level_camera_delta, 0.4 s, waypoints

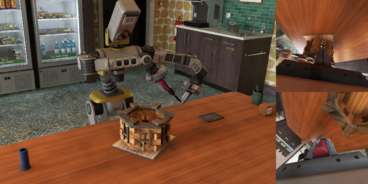R 164 530 1540, 59 79 14, -80 58 12, 30. L 273 649 1625, -55 76 -35, 56 2 -83, 2. Base. Camera 827, 0 34 94, 100 -1 0

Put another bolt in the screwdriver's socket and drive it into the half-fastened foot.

R501500501498498498470 L500499498500500501498 B500500500
